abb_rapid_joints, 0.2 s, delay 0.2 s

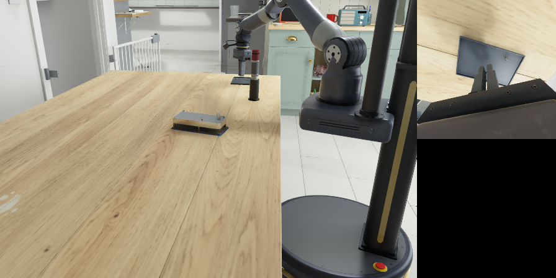R joints 31 63 48 2 70 97, 586 -311 41, 0 4 -100, 78 -63 -2, 6. Torso joints 430. Base. Camera -123 1369 429, 44 -82 -38, -88 -47 0
MoveAbsJ [31.4,63.4,48.0,2.3,69.6,96.7], vmax, fine, tool0;
g_MoveTo 6.0;
Set_torso [430.0];
Set_base [0.0,0.0,0.0];

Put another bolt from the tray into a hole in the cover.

MoveAbsJ [27.5,56.5,57.7,9.2,70.1,89.9], vmax, fine, tool0;
g_MoveTo 3.6;
Set_base [0.0,-0.2,0.0];
